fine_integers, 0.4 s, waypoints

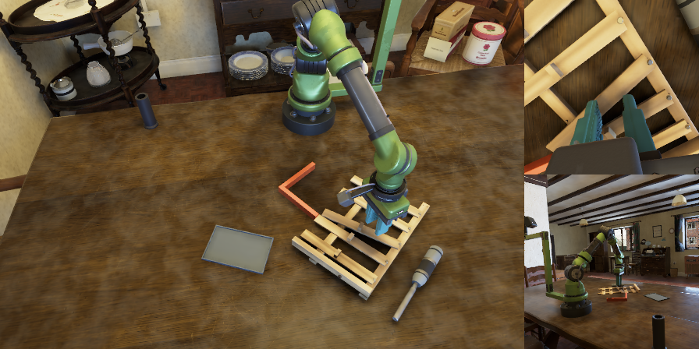R 461 51 820, -2 6 -100, 96 28 0, 26. Camera 884 -242 1508, -66 6 -74, 14 99 -4
46142,5139,82023,-18501,-24759,-556,2585

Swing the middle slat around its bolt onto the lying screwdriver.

44741,3417,82156,-12766,-28528,-64,2585
